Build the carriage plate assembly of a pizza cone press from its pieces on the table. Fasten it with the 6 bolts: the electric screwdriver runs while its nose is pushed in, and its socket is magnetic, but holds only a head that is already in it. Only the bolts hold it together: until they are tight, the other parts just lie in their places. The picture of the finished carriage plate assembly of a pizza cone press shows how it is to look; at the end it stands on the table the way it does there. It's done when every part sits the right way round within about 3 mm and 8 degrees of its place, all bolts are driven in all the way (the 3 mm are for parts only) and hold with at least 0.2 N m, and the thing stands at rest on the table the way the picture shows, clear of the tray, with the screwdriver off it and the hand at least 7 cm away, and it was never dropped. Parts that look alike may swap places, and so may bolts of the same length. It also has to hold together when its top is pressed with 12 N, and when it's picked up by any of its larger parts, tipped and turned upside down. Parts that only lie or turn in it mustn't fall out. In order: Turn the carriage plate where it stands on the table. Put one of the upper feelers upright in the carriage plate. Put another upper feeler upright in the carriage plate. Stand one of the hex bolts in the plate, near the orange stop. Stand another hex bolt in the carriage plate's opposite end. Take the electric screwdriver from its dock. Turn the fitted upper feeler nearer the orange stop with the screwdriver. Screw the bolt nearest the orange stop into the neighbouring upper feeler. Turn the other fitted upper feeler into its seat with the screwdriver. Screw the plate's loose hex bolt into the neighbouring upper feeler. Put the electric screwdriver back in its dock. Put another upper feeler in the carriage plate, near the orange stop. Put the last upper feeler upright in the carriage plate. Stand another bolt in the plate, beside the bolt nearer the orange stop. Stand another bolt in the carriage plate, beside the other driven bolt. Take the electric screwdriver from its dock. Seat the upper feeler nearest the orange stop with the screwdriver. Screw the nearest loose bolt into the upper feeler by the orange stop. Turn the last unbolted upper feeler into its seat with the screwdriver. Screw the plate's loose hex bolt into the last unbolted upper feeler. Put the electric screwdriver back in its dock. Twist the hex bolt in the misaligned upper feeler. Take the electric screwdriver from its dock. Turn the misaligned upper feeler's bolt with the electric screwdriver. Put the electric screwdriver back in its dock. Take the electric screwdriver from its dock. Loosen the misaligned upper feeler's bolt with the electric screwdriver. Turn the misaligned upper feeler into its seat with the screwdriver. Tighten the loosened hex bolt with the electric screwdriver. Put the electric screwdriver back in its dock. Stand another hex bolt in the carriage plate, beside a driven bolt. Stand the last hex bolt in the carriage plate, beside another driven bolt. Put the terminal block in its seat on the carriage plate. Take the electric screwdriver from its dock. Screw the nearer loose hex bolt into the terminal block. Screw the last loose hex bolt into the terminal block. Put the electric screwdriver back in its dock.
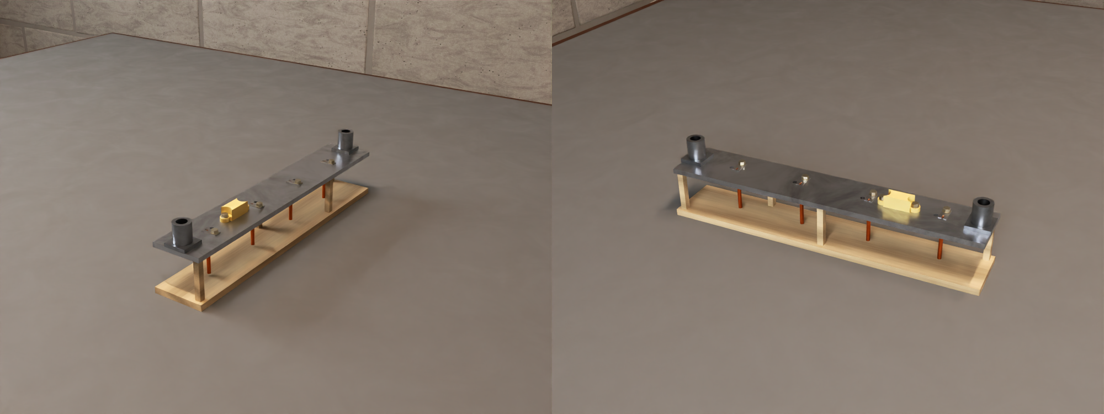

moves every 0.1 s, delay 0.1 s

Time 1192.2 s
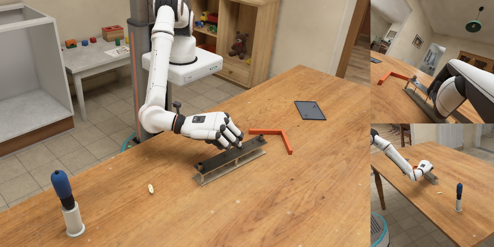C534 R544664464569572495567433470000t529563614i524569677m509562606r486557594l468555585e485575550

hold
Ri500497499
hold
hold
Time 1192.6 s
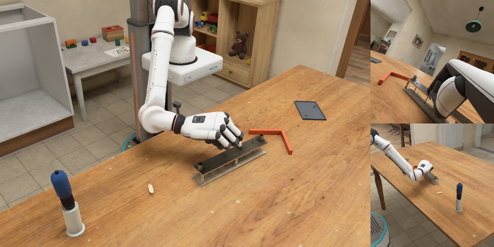C534 R544664464569572495567433470000t529563614i524569677m509562606r486557594l468555585e485575550

hold
hold
hold
hold
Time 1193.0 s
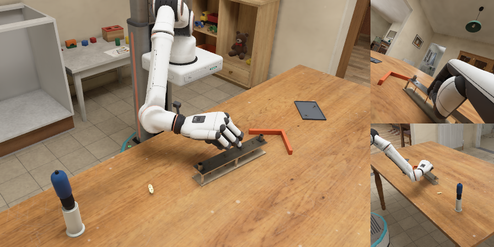C534 R544664464569572495567433470000t529563614i524568677m509562606r486557594l468555585e485575550

hold
hold
hold
Ri500497499
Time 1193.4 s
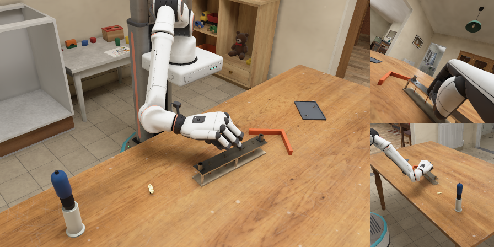C534 R544664464569572495567433470000t529563614i524568677m509562606r486557594l468555585e485575550

hold
hold
hold
Ri500499500
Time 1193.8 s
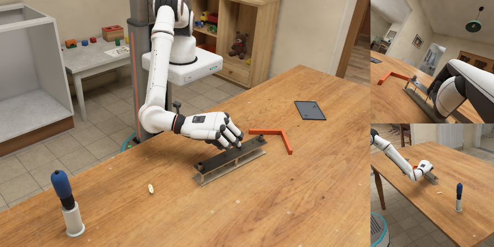C534 R544664464569572495568433470000t529563614i525567677m509562606r486557594l468555585e485575550

R500498501
R500497501
R500496501i500501500
R499494500
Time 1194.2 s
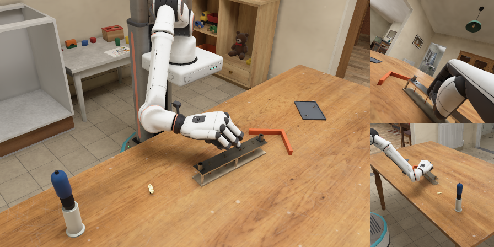C534 R544663464569572495568433470000t529563614i525565676m509562606r486557594l468555585e485575550

R497491499
R497492499
R498494499
R499496500
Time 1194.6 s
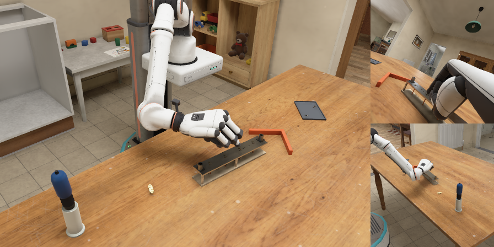C534 R543661463569572495568433470000t529563614i525564675m509562606r486557594l468555585e484574550

R500497501
hold
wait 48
R500498501
R500495502
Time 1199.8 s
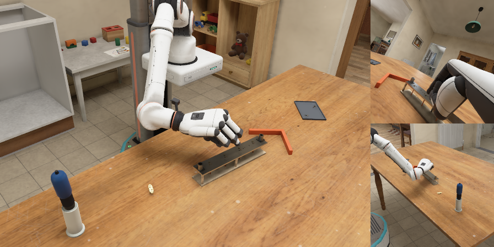C534 R543660463569572495568433470000t529563614i525564675m509562606r486557594l468555585e484574550

R500491502
R500486501
R500483500
R500485501i499502501
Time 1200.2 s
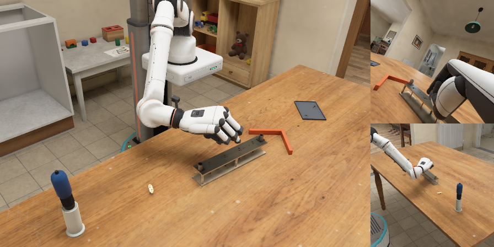C534 R543657463569572495567433470000t529563614i525564675m509562606r486557594l468555585e484571551

R500489502
R500494501i500503501
Ri500503501
hold
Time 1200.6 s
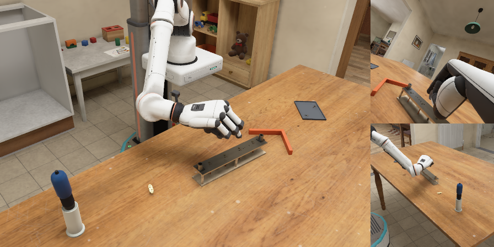C534 R543652463569572495568433470000t529563614i525566676m509562606r486557594l468555585e485569553

R500499502
hold
Rt500500506i498507502
Rt499496528i497523505
Rt495470556i496551505
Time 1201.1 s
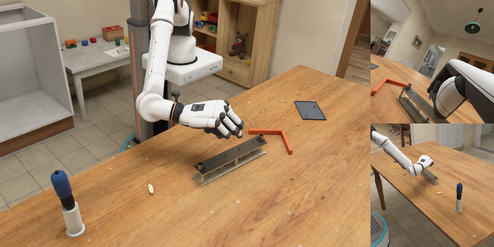C534 R543653463569572495568433470000t529563614i525568677m509562606r486557594l468555585e485569553

Rt492431554i498564499l501500500
Rt494428530i500547496
Rt498458506l501500500
Rt500485498i501513497l501500500
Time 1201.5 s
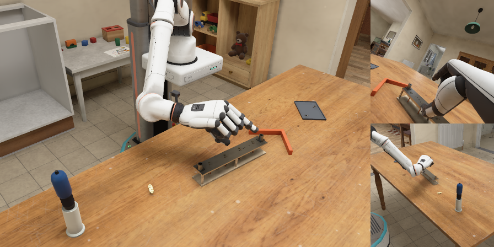C534 R543652463569572495568433470073t522502678i521632681m509562606r486557594l469555585e485569553

Rt499495499i500513496
hold
Rt500496499i500507498
R500498501
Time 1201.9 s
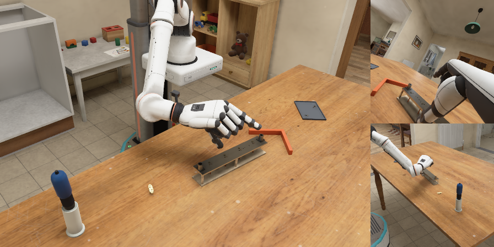C534 R543652463569572495568433470094t521487676i522642678m509562606r486557594l469555585e485569553

R500492501
R500485501
R500477502
R500473502
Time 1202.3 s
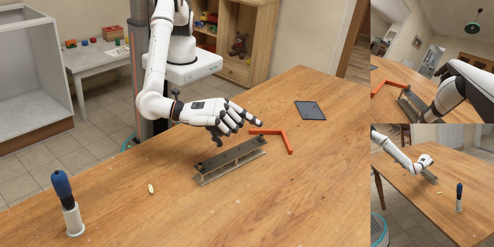C534 R543650463569572495567433470099t522484675i522647677m509562606r486557594l469555585e485567554

R500476502
R500483501
R500491501500500500500
hold
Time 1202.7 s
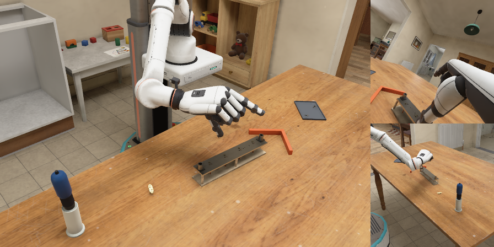C534 R543640463569572495568433470099t522484675i522647677m509562606r486557594l469555585e485562557

hold
hold
hold
B506500500
B519499500
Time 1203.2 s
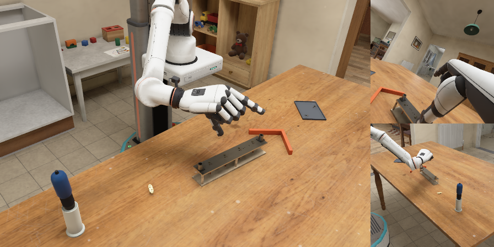C534 R543640463569572495568433469099t522484675i522647677m509562606r486557594l469555585e485562557

B535498500
B546497500
B550497500
B546498500
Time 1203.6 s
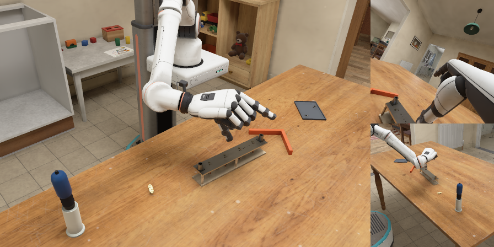C534 R551639453569572495567433469099t522484675i522647677m509562606r486557594l469555585e494562547

R500498502 B537498499
B523499500
hold
hold
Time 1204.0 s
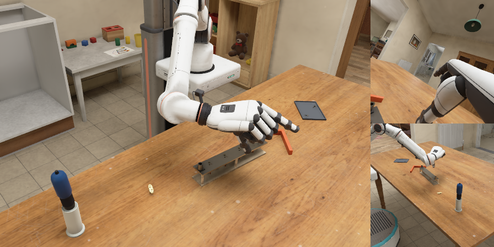C534 R562640440569572495568433469099t522484675i522647677m509562606r486557594l469555585e504562534

hold
hold
hold
hold
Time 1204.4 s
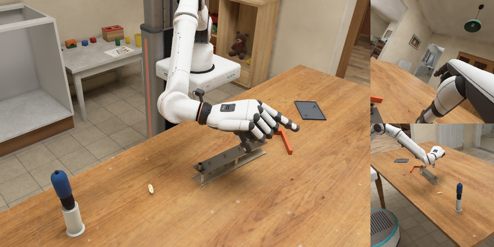C534 R562639440569572495568433469099t522484675i522647677m509562606r486557594l469555585e504562534

hold
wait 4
Rt500504501i500499500
R500497502t500511501i500494501
R499495503501500500500t499516501i499489501
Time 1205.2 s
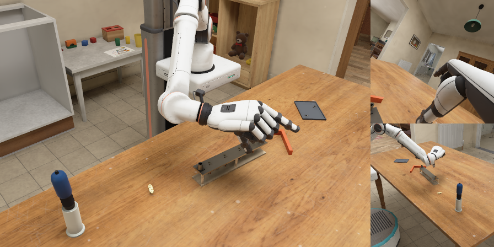C534 R562640440569572495568433469095t522486676i522644678m509562606r486557594l469555585e505562534

R499495503503499504500t499514501i499492500
R499497503505497510500t500512500i500493499
R500498502507497513500t500513500i500492499
R500500502508498515500t500511500i500490500
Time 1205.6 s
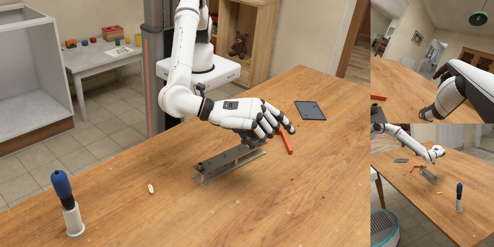C534 R562639441562578502574442468071t521505677i521632678m509562606r486557594l469555585e505560535

R499500502508499516500t500511500i500490500
R499500502508500517500t500510499i500489500
R500500503507501517500t500509495i500490499
R500501503506502517500t500509490i500489492
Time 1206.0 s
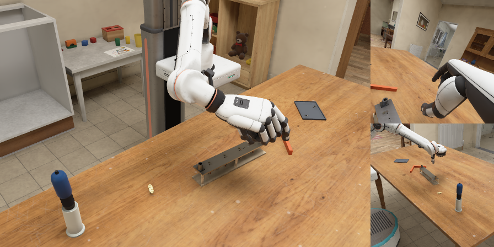C534 R561641442541590514586466462050t521519676i521618678m509562606r486557594l469555585e509558537

R500500502505503517500t501509483i501488483
R500500502505504517500t500504490i502488480
R500500503504505517500t501504490i502490487
R500500504503506517500t502508494i502490495
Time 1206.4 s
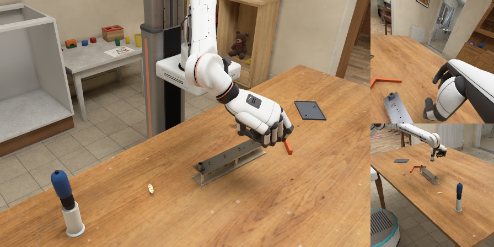C534 R559643443518596522589493455031t522529661i523601659m509562606r486557594l469555585e513555539

R500500505502507517500t502513494i501490499
R500501504502508517500t501510497i501488500
R500501503500508516500i501489500
R500502504499508516500t501503500i501495500
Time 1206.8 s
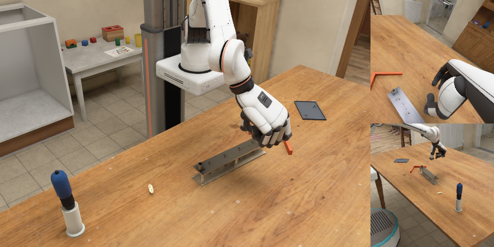C534 R558644444497597525582517445013t524541654i525588657m509562605r486557594l469555585e519551543

R499502505498508516500t500507500i500497500
R499503504497509516500t500509500
R499502505496509515500t500499499i501496499m500500499r500500499
R499502506495509514500t501504497i502490496m500500496r500500496l501501497
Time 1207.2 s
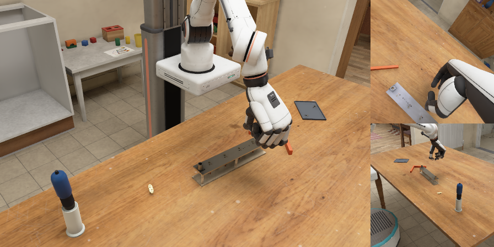C534 R556646445480595525570532436004t524547655i525584657m509562605r486557594l469555585e524547547

R499501506494508513500t502509495i503486493m500499495r500500496l501501496
R499502505493507512500t501511496i501490495m500500495r500500496
R499502505491507511500t499500503i498508504m500500503r500500503l500500502
R498503506491507510500m500500503r500500503
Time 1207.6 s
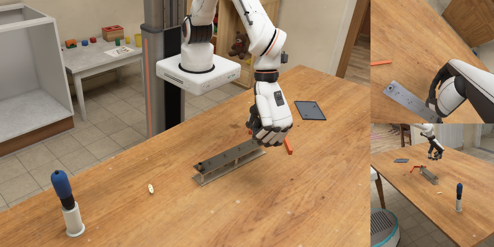C534 R554647447464591520551538423000t525554651i527572652m509562600r486557590l470556581e528543553

R497503506491506508500r500500503
R497503506491505507500m499500502r500500501l501500501
R498503507490504506500i500501500r500500501
R498503507490503505500
